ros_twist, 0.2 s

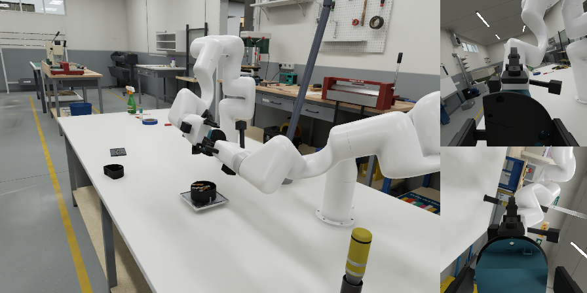R 396 45 1015, 0 100 -9, -28 9 96, 86. L 398 92 1008, -1 -100 10, -96 -2 -29, 80. Camera 908 894 1305, -52 -80 -30, -84 54 3

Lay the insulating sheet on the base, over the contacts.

right_twist: {linear: {x: 0.000, y: 0.008, z: 0.001}, angular: {x: 0.00, y: 0.00, z: 0.00}}
right_gripper: {position: 0.086}
left_twist: {linear: {x: 0.000, y: 0.000, z: 0.000}, angular: {x: 0.00, y: 0.00, z: 0.00}}
left_gripper: {position: 0.070}
